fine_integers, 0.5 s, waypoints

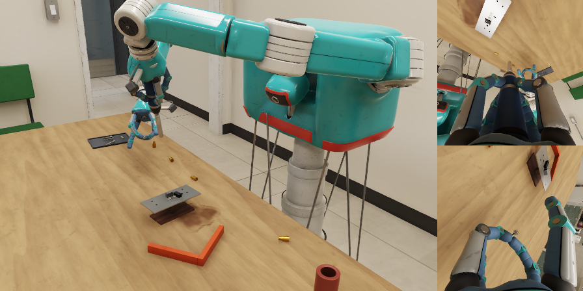R 435 -279 869, 39 57 -72, 88 -1 47, 0, tips 0 -5 110, 76 0 122, 0 6 110, -76 0 122. L 490 -56 1069, -29 -41 -87, 96 -7 -28, 23, tips 0 18 123, 19 0 122, 0 -19 122, -18 0 123. Base. Camera 860 783 1315, -51 -77 -38, -83 55 1
43455,-27882,86908,-18586,-21466,-11325,0,0,-533,11049,7555,0,12155,0,565,11034,-7570,0,12175,49007,-5650,106927,20873,20801,-7785,2347,0,1765,12269,1929,0,12231,0,-1922,12228,-1791,0,12286,0,0,0

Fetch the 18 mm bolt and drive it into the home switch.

42222,-21124,86954,-21402,-12849,-11632,0,0,-68,10661,7562,0,12148,0,-183,10458,-7560,0,12159,48955,-5658,107042,20875,20794,-7789,877,0,-1236,10171,-2071,400,8531,0,1977,8636,2208,400,8785,23,-4,5
